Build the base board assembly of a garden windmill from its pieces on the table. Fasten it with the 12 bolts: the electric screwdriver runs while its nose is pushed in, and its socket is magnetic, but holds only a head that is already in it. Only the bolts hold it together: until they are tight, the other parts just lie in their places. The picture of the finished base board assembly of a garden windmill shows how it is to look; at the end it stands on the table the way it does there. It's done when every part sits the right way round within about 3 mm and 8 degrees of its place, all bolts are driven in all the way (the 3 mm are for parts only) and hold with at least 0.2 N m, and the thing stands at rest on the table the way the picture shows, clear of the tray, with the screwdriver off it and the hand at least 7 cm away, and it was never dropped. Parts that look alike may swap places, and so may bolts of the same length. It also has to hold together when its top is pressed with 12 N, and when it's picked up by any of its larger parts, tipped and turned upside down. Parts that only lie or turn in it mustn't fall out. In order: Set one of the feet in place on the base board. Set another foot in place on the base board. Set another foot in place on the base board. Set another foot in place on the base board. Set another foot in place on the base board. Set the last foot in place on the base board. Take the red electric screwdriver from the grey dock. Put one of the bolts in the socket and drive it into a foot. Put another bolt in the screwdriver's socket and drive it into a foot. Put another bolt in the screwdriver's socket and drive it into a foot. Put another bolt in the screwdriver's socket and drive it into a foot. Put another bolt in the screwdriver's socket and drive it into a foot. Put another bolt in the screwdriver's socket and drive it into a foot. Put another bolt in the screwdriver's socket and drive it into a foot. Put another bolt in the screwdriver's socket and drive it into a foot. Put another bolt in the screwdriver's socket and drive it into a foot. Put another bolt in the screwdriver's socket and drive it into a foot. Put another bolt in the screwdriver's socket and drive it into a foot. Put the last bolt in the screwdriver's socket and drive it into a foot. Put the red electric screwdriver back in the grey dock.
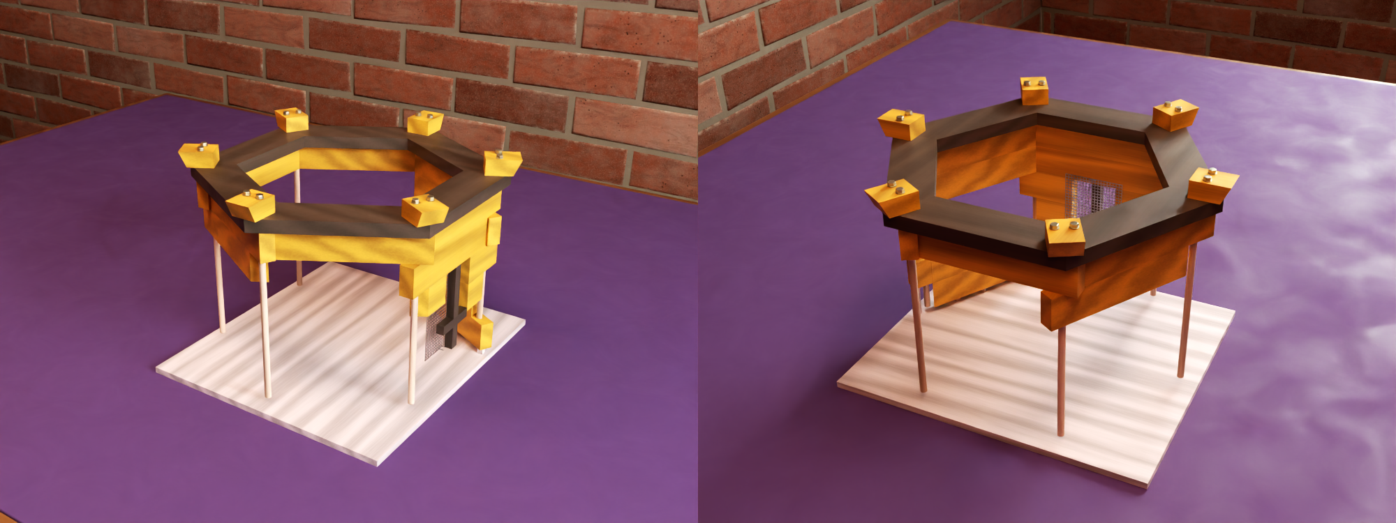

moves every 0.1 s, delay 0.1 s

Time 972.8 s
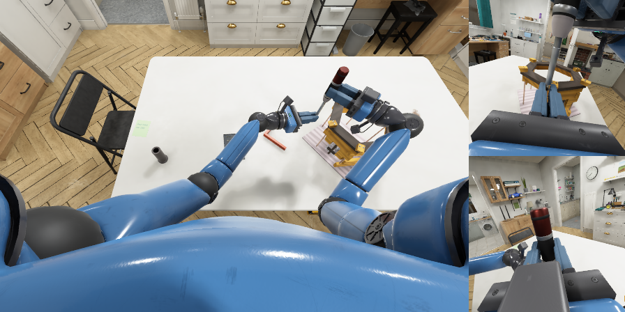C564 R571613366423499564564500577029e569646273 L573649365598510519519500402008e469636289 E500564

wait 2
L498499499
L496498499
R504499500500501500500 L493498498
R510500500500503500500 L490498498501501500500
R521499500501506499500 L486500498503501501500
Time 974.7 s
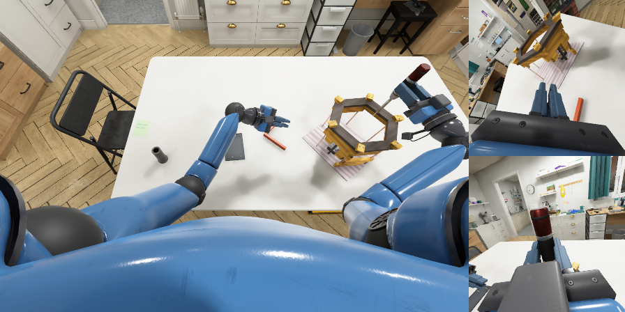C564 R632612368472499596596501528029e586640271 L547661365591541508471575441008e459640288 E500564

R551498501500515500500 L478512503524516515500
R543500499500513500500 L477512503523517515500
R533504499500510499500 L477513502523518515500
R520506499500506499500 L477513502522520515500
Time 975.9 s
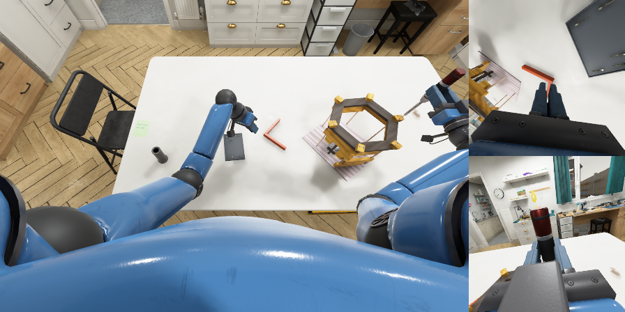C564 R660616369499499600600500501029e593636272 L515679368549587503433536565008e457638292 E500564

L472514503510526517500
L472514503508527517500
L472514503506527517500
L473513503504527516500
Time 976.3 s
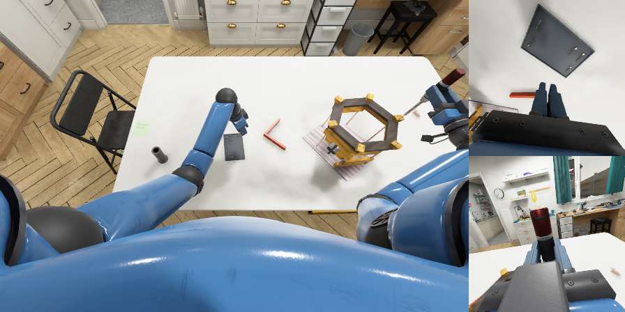C564 R660616369499499600600500501029e593636272 L503686370527596501459510591008e458636294 E500564

L474514503503526515500
L478514502502521513500
L484513500501515510500
L490510499500509506500
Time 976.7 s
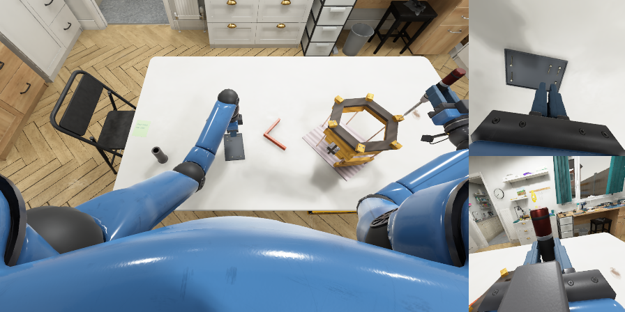C564 R660616369499499600600500501029e593636272 L492692371506600500494501600008e459635297 E500564

L495507500500504503500
L499504500
hold
hold
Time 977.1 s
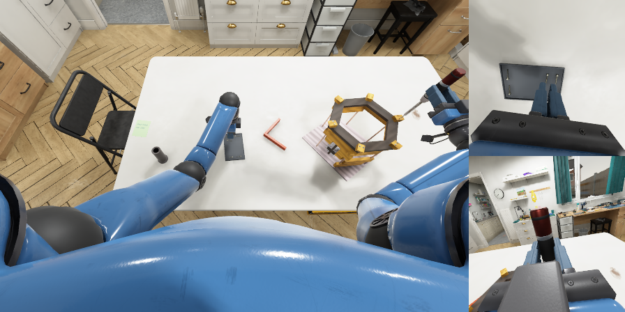C564 R660616369499499600600500501029e593636272 L489696371500600499503501600008e460634297 E500564

hold
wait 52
L499501500
R499499500 L499504499
R499500501 L499510499
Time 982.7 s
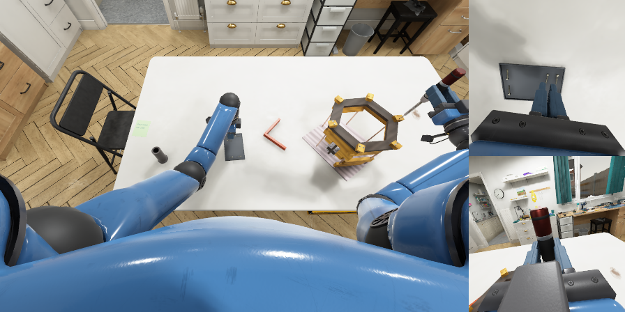C564 R660616369499499600600500501029e593636272 L489696371500600499503501600008e460634297 E500564

L499516499
R500500500 L499515500500500499500
R500501500 L499511500
L500507500
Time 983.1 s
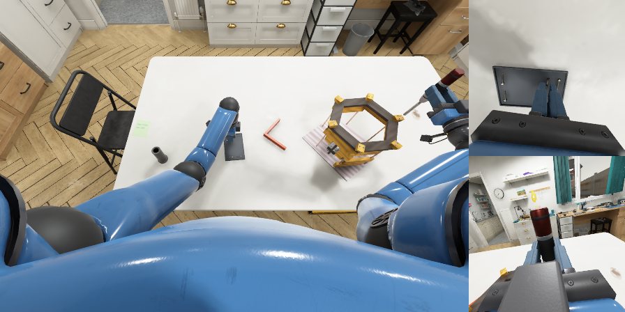C564 R660617369499499600600500501029e593636272 L489702371500600499503501600008e459634297 E500564

R499501499 L500504500
R499501499 L500503499
L500503499
R500500500 L500503499
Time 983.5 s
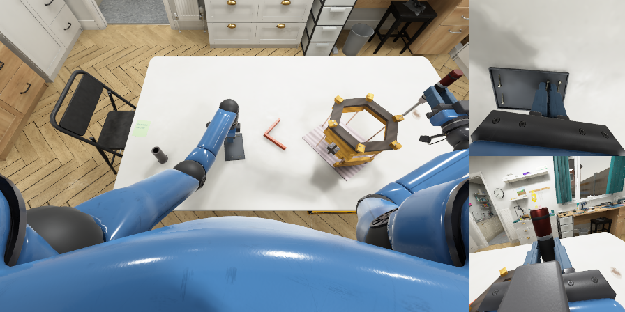C564 R660618369499499600600500501029e592636272 L489705371500600499503501600008e459634298 E500564

R500501500 L500503500
L500502500
L500501500
L501501500
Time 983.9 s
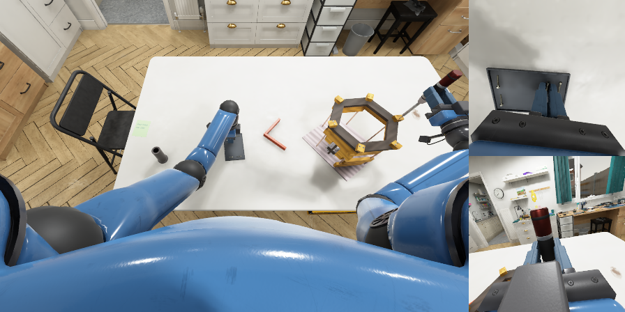C564 R660618369499499600600500501029e592636272 L489706371500600499503501600008e460634298 E500564

L500501499
hold
hold
hold
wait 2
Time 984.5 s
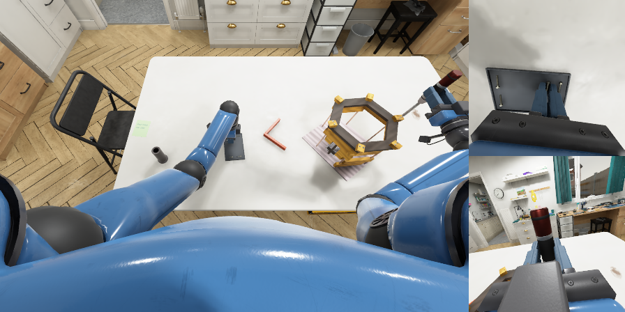C564 R660618369499499600600500501029e592636272 L489706371500600499503501600008e460634298 E500564

hold
hold
L500500500
hold
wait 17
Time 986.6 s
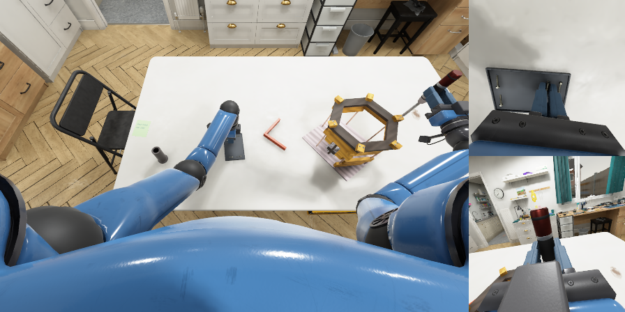C564 R660618369499499600600500501029e592636272 L489706371500600499503501600008e460634298 E500564

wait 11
L500500499500500500503
R500500499 L500500499500500500503
R500502499 L500500500500500500503
R499503499 L500500500500500500503
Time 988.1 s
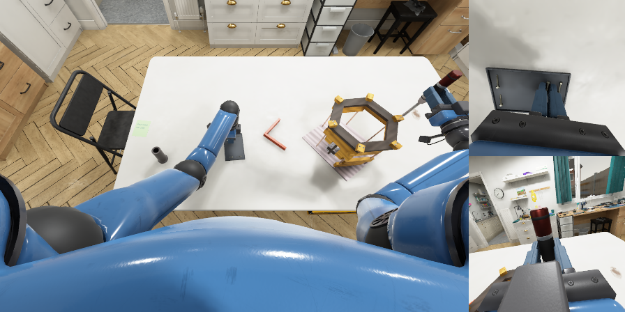C564 R660618369499499600600500501029e593636272 L489706371500600499503501600008e460634298 E500564

R499503499 L500500500500500500503
R500503500 L499500500500500500496
R500502500
R500501500
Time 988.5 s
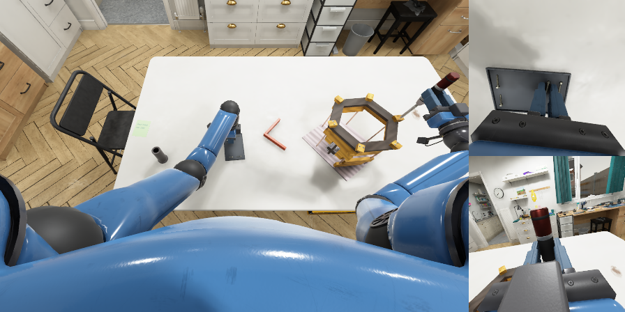C564 R660620369499499600600500501029e592636272 L489706371500600499503501600011e460634298 E500564

hold
R499500499
R499500499
hold
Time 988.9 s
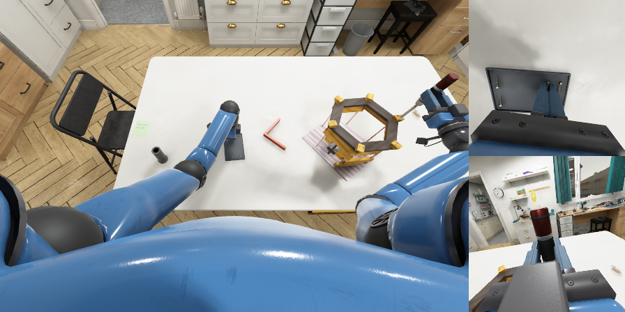C564 R660621369499499600600500501029e592636272 L489706371500600499503501600005e460634298 E500564

R500501500
R500501500 L498500500
R500502500 L497500500
hold
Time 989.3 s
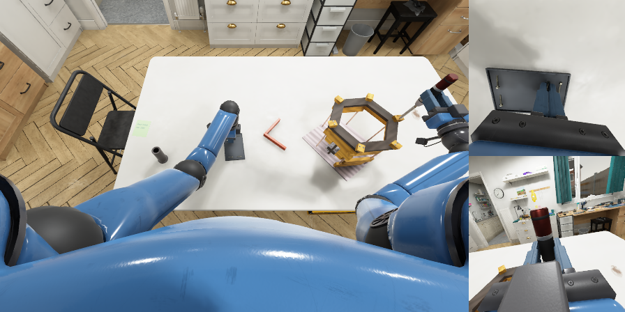C564 R660621369499499600600500501029e592636272 L489706371500600499503501600005e460634298 E500564

L499500500
hold
L500500500500500500495
hold
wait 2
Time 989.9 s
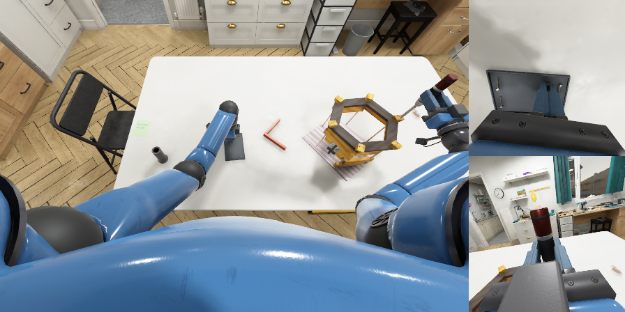C564 R660621369499499600600500501029e592636272 L488706371500600499503501600005e460634298 E500564

hold
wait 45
R500503500 L500499500
R500504500 L501495500
R500505500 L502490500500499499500
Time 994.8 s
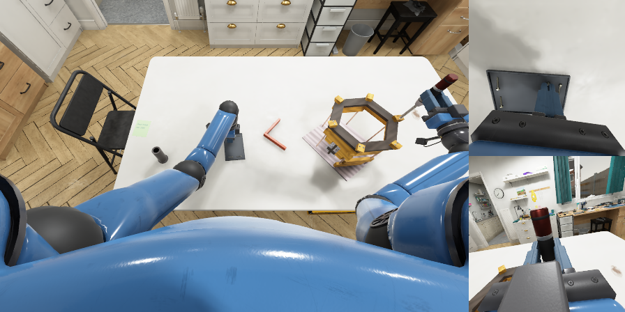C564 R660621369499499600600500501029e592636272 L488706371500600499503501600002e460634298 E500564

R501505500 L504485500500497498500
R501505501 L510482500499492495500
R500505501 L518480499498486491500
R500505501 L525482498497480487500
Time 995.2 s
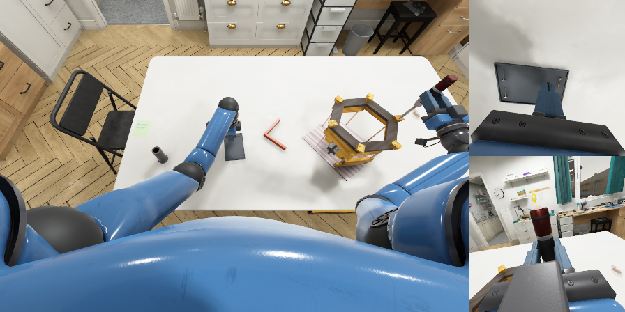C564 R660622369499499600600500501029e593636272 L490701371503600500499501600002e459635297 E500564

L530485498496476484500
L533486498494474483500
R501505500 L533486498492473483500
L532486498490473483500
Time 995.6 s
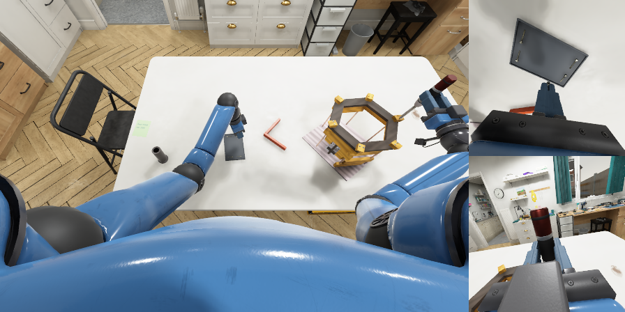C564 R660622369499499600600500501029e592636272 L503693370526596499464511593002e459636296 E500564

L531486497489474483500
L531486497487474483500
R501505501 L531486498485475483500
L530486499483476484500
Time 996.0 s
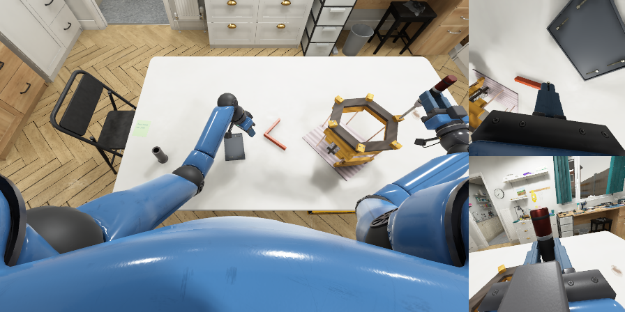C564 R660622369499498600600500501029e592636272 L517686369550587499436537567002e458637295 E500564

R500505501 L529486499482476484500
L529486498481477485500
R501506501 L529486498480478485500
L528486498479479485500
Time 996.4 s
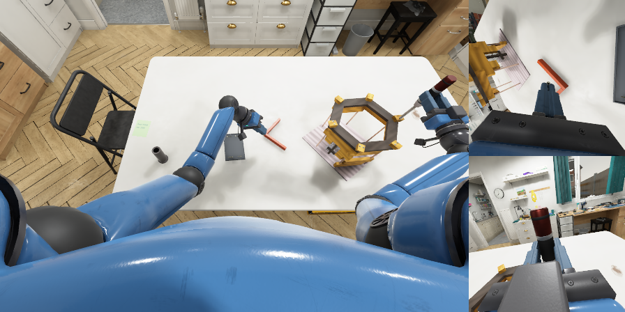C564 R660622369499499600600500501029e592636272 L528681368567574499431564534002e459637294 E500564

L527486498477480486500
L527487498476482486500
L527487498476482486500
L526487498475483487500
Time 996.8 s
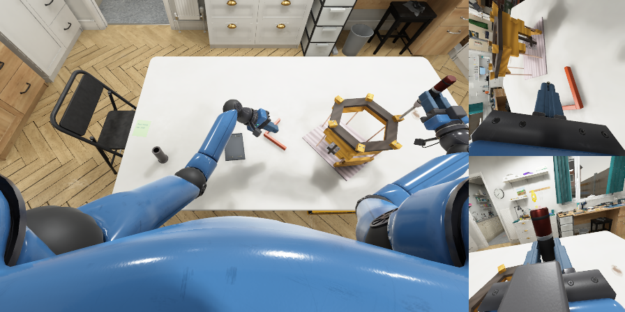C564 R660623369499499600600500501029e593636272 L542674367583555501445582483002e461637293 E500564

R500505501 L526487499474484487500
L526487499474484487500
L525487499474485487500
L524487499473486487500
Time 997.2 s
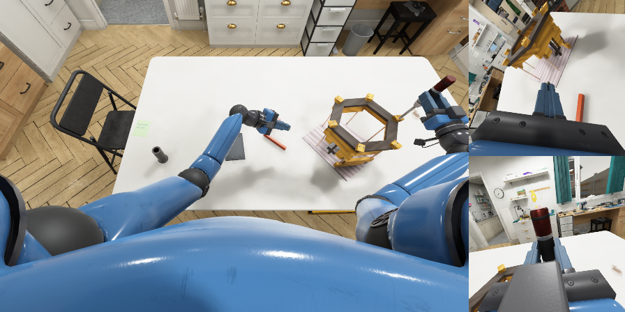C564 R660623369499499600600500501029e592636272 L553668366592539505471575440002e463637292 E500564

L523488499472487487500
L523488499472488487500
L523488500472489487500
R501505501 L522488500473490487500
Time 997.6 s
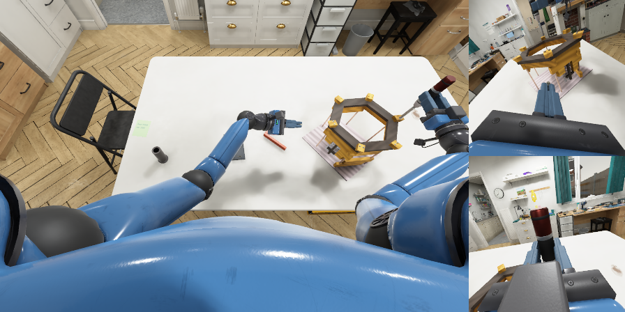C564 R660623369499499600600500501029e592636272 L563662365597523510499545411002e466636291 E500564

L520487499475491488500
L516487499479493491500
R500505501 L511488500486496494500
L506490501492498496500
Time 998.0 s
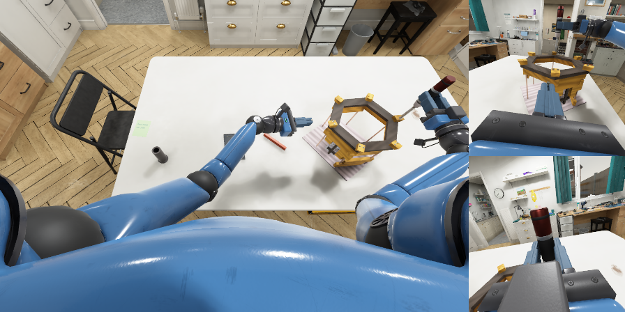C564 R660623369499499600600500501029e592636272 L571657365598512516515511402002e470636290 E500564

R500505501 L503492502
L501496501
R501505501
hold
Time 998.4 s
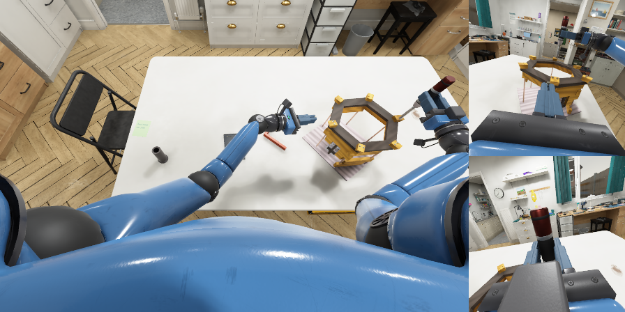C564 R660623369499499600600500501029e592636272 L573653365598509518518500402002e470636290 E500564

R501505500
hold
hold
R501506501
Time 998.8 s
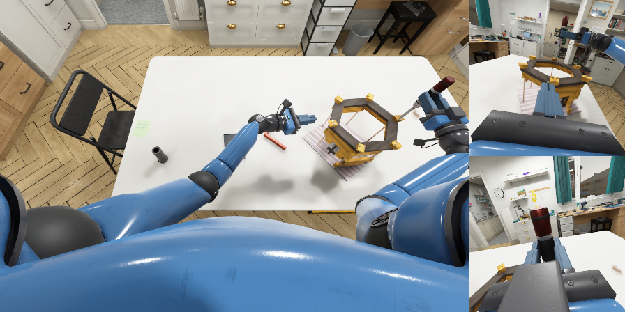C564 R660623369499498600600500501029e592636272 L573653365598509518518500402002e470636290 E500564

hold
hold
hold
hold
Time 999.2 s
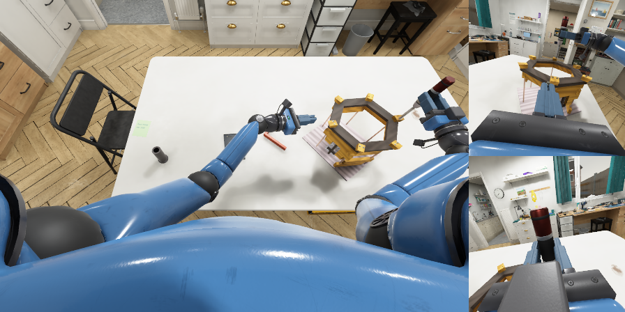C564 R660624369499499600600500501029e593636272 L573653365598509518518500402002e470636290 E500564

hold
hold
hold
hold
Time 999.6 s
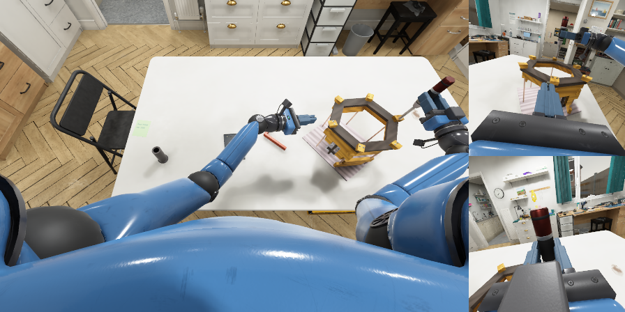C564 R660624369499499600600500501029e592636272 L573653365598509518518500402002e470636290 E500564

R501505501
hold
hold
hold
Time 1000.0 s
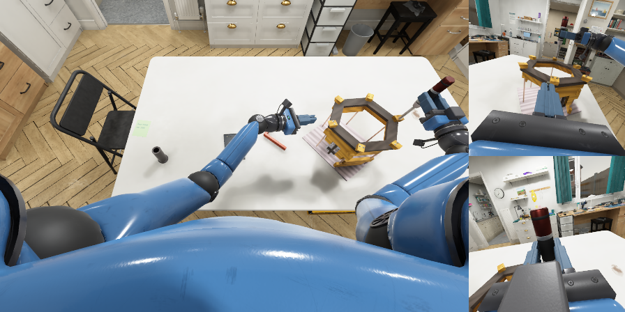C564 R660624369498499600600500502029e592636272 L573653365598509518518500402002e470636290 E500564

hold
hold
hold
hold
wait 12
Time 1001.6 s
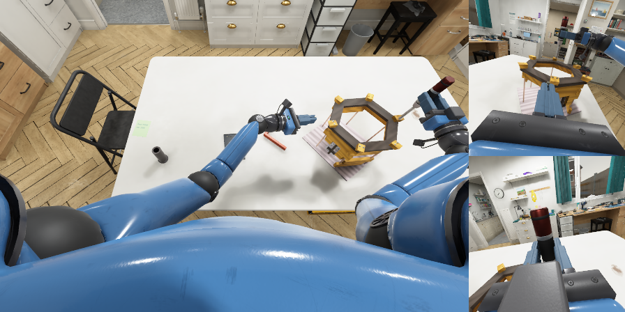C564 R660624369499499600600500501029e592636272 L573653365598509518518500402002e470636290 E500564

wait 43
R501504501499499500500
R501502500499497500500
R500501500500496500500
R500501500500497499500
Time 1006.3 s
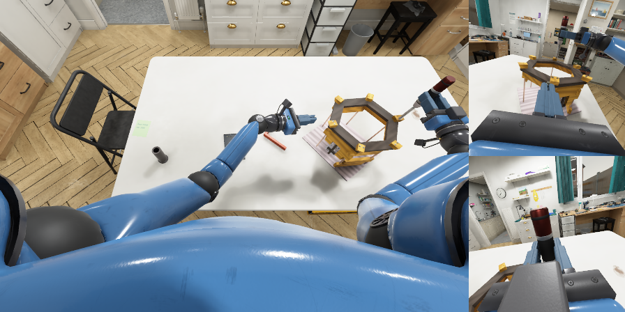C564 R660623369496498600600501504029e593636272 L573653365598509518518500402002e470636290 E500564

R500498501
R500495501
R500490501
R500485500
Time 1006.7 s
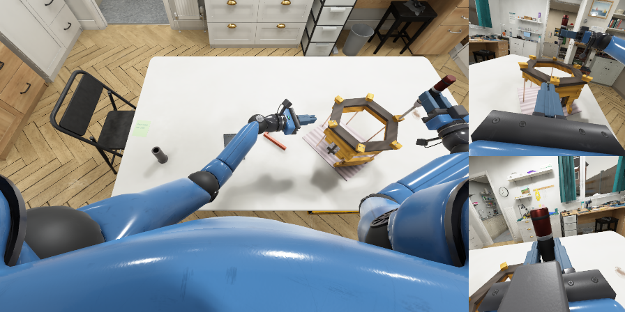C564 R660622369494500600600500506029e594635272 L573653365598510518518500402002e470636289 E500564

R499486499
R497492498500499500500
R491493499500497500500
R484493500501496501500
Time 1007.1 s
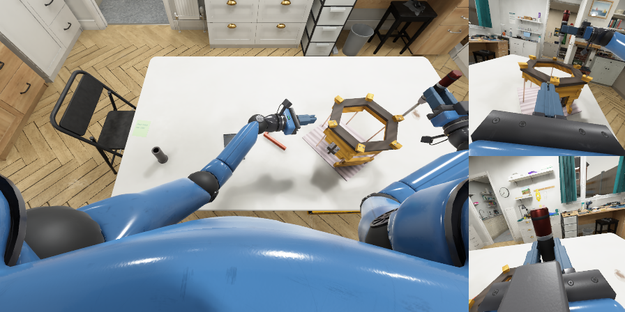C564 R659618369493499600600500507029e595634273 L573653365598510518518500402002e470636290 E500564

R473493500501493501500
R462493499501490500500
R453493499501487500500
R447494499501486501500
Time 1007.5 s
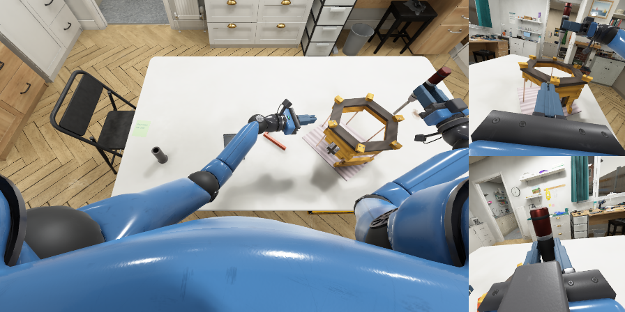C564 R646615369481499598598500519029e591637272 L573653365598510518518500402002e469636289 E500564

R445494499501486501500
R445495498501485500500
R445496498501485500500
R446497497501485500500
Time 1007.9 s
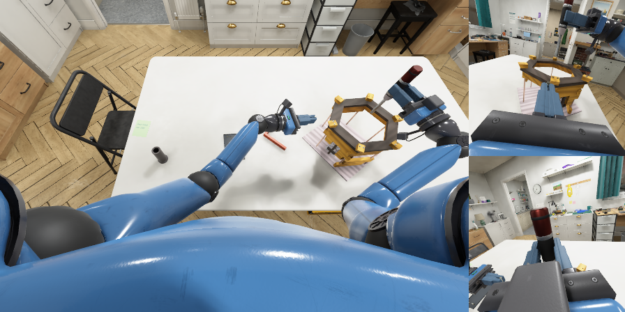C564 R622613368460498592592501540029e584641272 L573653365598510518518500402002e470636289 E500564

R445496497501485500500
R444496497500485500500
R444496497500485500500
R445496497500485499500
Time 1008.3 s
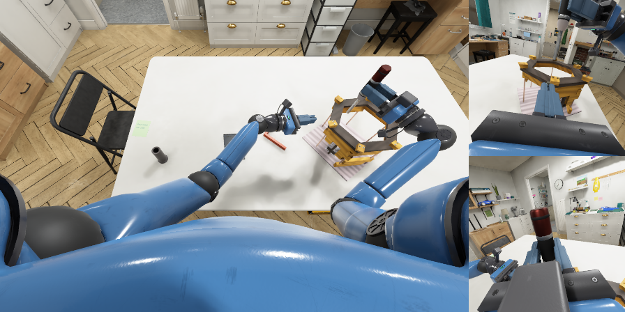C564 R598612367441498581581501559029e577643272 L573653365598510518518500402002e470636289 E500564

R448497497500486499500
R452498497500487500500
R462500497500490500500
R475502498500493499500
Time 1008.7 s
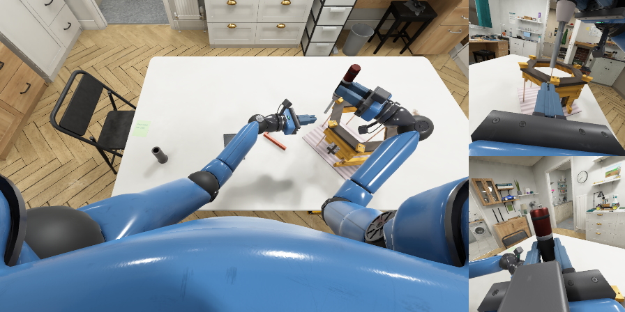C564 R576611366426498568568500574029e571645272 L573653365598510518518500402002e470636289 E500564

R486504499500495499500
R494503500
R499501500
hold
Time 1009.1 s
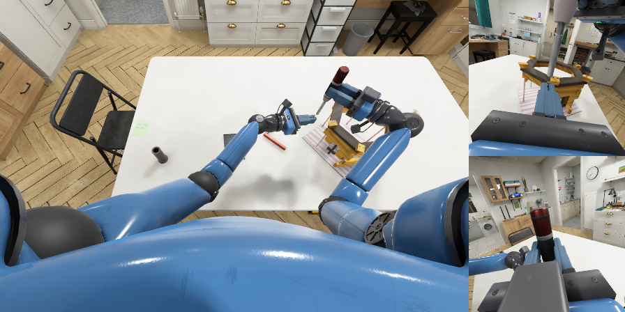C564 R571613366423499563563500577029e569645273 L573653365598510518518500402002e470636289 E500564

hold
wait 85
L500499500
L500496500
L501494499
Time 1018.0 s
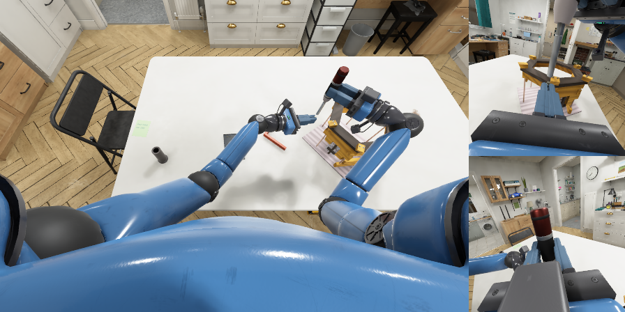C564 R571613366423499563563500577029e569645273 L573653365598510518518500402002e470636289 E500564

L500494499
L500495500
L500496500
L500496500
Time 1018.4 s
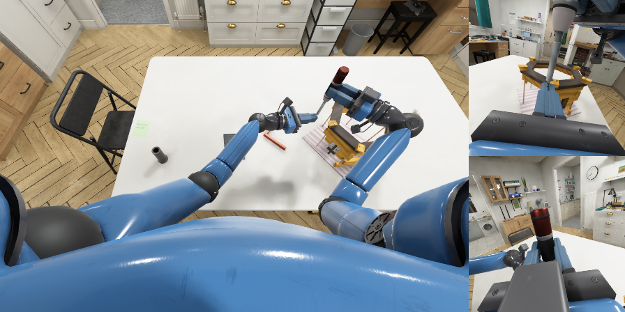C564 R571613366423499563563500577029e569645273 L573651365598510518518500402002e470636289 E500564

L500496500
L500496500
L499495500
L499495500
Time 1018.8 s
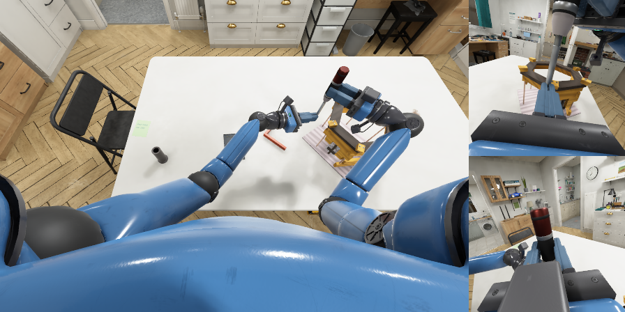C564 R571613366423499564564500577029e569645273 L573650365598510518518500402002e470636289 E500564

L499495500
L500495500
L500495500
L500495499
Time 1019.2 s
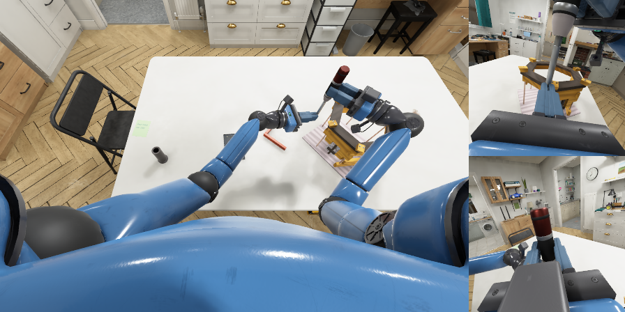C564 R571612366423499563563500577029e569645273 L573649365598510518518500402002e469636289 E500564

hold
L500496499
hold
hold
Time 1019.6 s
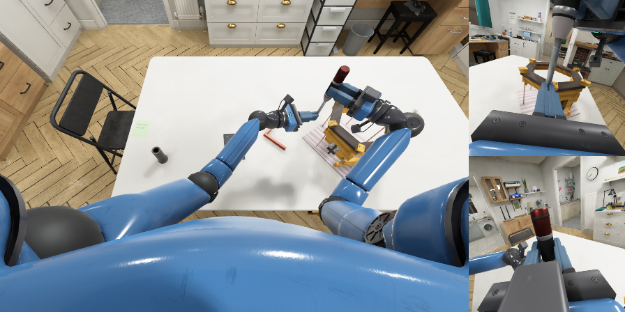C564 R571612366423499563563500577029e569645273 L573648365598510518518500402002e469636289 E500564

L500499500
L500500499
L500501499
L500501499
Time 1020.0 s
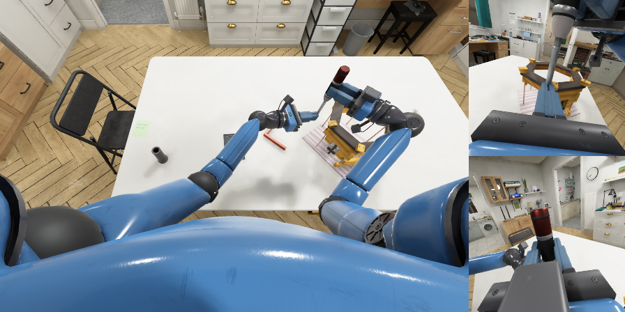C564 R571612366423499563563500577029e569645273 L573649365598510518518500402002e469636289 E500564

hold
hold
hold
hold
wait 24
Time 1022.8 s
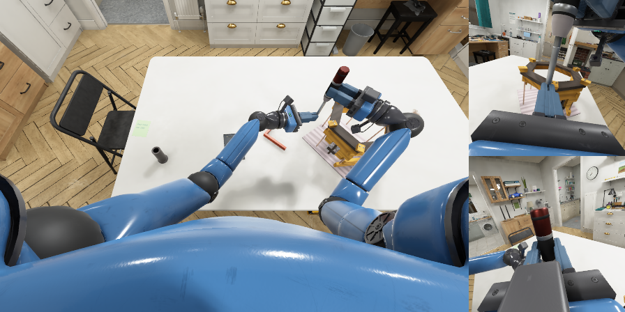C564 R571613366423499563563500577029e569645273 L573649365598510518518500402002e470636289 E500564

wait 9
L500499500500500500514
L500499500500500500508
hold
hold
hold
hold
L499501499500500500497
